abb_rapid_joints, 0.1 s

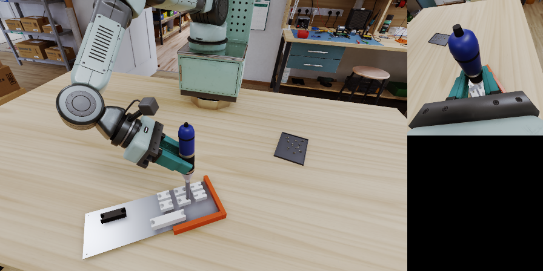R joints 16 72 17 59 34 77 51, 576 52 914, -21 79 -58, 97 26 0, 32. Camera 897 161 1247, -77 -16 -61, -23 97 3
MoveAbsJ [16.3,72.1,16.7,59.1,33.9,77.3,51.3], vmax, fine, tool0;
g_MoveTo 32.4;

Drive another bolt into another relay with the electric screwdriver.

MoveAbsJ [16.3,72.4,16.7,59.0,34.0,77.3,51.1], vmax, fine, tool0;
g_MoveTo 0.4;
